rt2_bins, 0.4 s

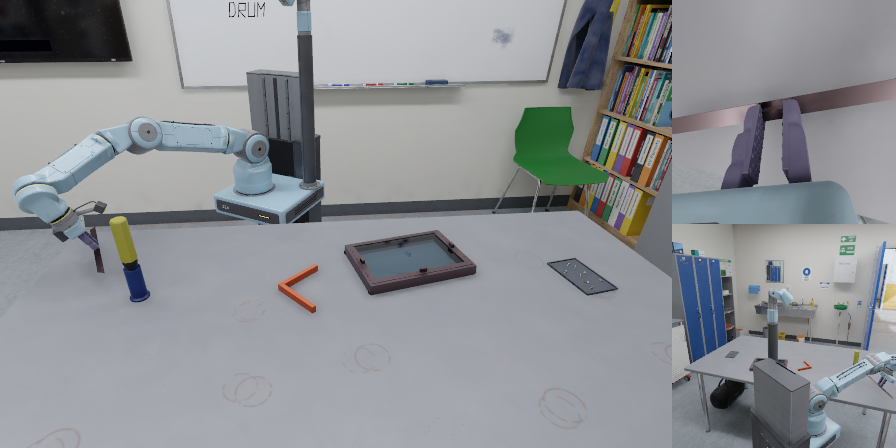R 684 -79 823, -36 22 -90, 52 86 0, 16. Base. Camera 1233 964 1414, -78 -40 -48, -45 89 0

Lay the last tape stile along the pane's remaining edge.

0 112 118 136 128 128 222 255 128 128 128
